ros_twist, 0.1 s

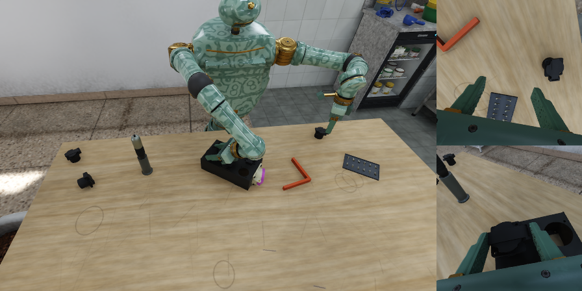R 474 -137 105, -50 -66 -56, -80 61 0, 62. L 446 369 179, 0 0 -100, -81 59 0, 71. Base. Camera 1100 -197 797, -69 9 -72, 12 99 1

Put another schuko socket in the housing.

right_twist: {linear: {x: -0.006, y: 0.005, z: -0.015}, angular: {x: 0.00, y: 0.00, z: 0.00}}
right_gripper: {position: 0.052}
left_twist: {linear: {x: 0.000, y: 0.000, z: 0.000}, angular: {x: 0.00, y: 0.00, z: 0.00}}
left_gripper: {position: 0.071}
cmd_vel: {linear: {x: 0.000, y: 0.000}, angular: {z: 0.00}}
